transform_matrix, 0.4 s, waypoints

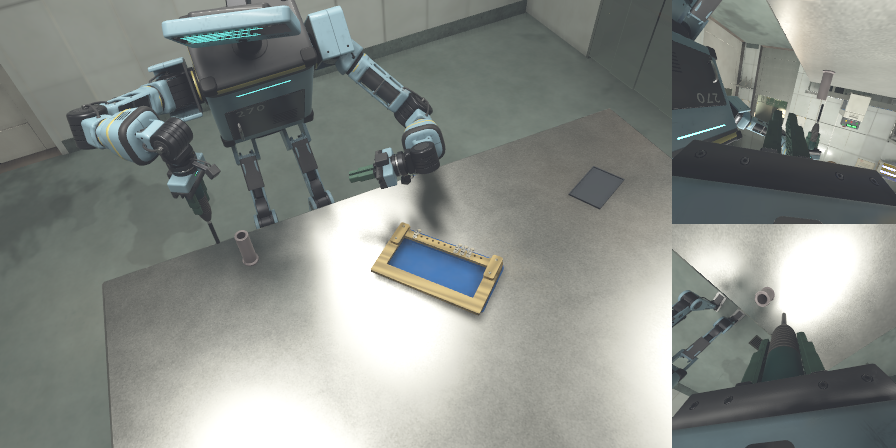R 545 -260 285, 0 0 -100, 86 -51 1, 36. L 485 156 146, -34 -90 -25, 93 -36 0, 8. Base. Camera 1545 -133 1197, -65 13 -75, 33 94 -12
right matrix: 0.515 0.857 0.005 0.545 0.857 -0.514 -0.005 -0.260 -0.001 0.006 -1.000 0.285; gripper: 0.036
left matrix: 0.091 0.934 -0.345 0.485 0.234 -0.356 -0.904 0.156 -0.968 0.001 -0.251 0.146; gripper: 0.008
base: 0.000 0.000 0.000

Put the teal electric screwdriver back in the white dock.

right matrix: 0.507 0.862 0.006 0.530 0.862 -0.507 0.010 -0.203 0.012 0.000 -1.000 0.286; gripper: 0.000
left matrix: 0.090 0.934 -0.344 0.485 0.235 -0.356 -0.905 0.156 -0.968 0.000 -0.251 0.146; gripper: 0.009
